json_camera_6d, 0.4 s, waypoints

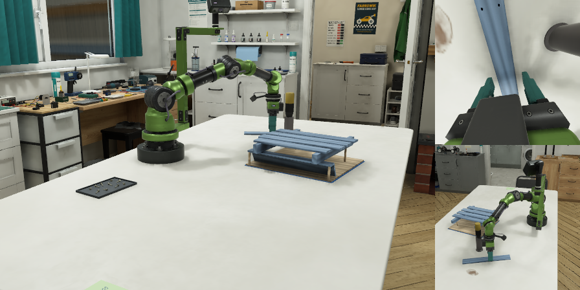R 245 -76 1970, 0 97 23, -7 23 -97, 62. Camera 430, 0 -97 -24
{"arm": {"position": [0.245, -0.076, 1.970], "rotation": [0.998, 0.011, -0.065, -0.066, 0.233, -0.970], "gripper": 0.062}}

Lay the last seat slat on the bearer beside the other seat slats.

{"arm": {"position": [0.245, -0.060, 1.975], "rotation": [0.998, 0.011, -0.064, -0.065, 0.233, -0.970], "gripper": 0.062}}
